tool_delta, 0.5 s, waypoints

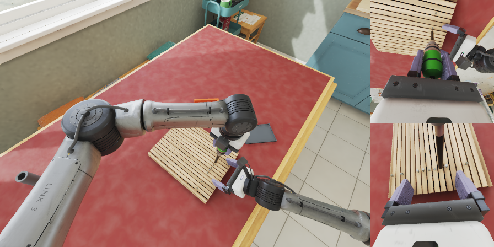R 149 632 175, -66 53 53, 63 0 78, 94. L 126 484 222, 0 100 -1, 78 0 -63, 37. Base. Head 0 58. Camera 680, 0 84 54, 100 0 0

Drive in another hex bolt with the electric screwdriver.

R500500500500499500500 L500500505500500500490 B500500500 E499500
